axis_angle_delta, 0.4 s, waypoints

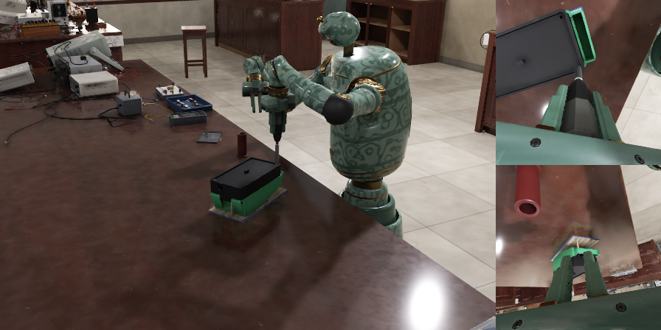R 449 -136 205, -1 69 -72, -100 -1 0, 16. L 418 265 249, 0 0 -100, -94 -34 -1, 29. Base. Camera 665 2050 843, -7 -92 -37, -100 8 -1

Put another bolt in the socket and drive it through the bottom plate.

right position: 0.0 0.0 0.0; rotation: -0.42 -0.68 -0.60 0.1
left position: 0.0 0.0 -0.6; rotation: 0.98 -0.19 0.11 0.2; gripper: 1.9
base: 0.0 0.0 0.0
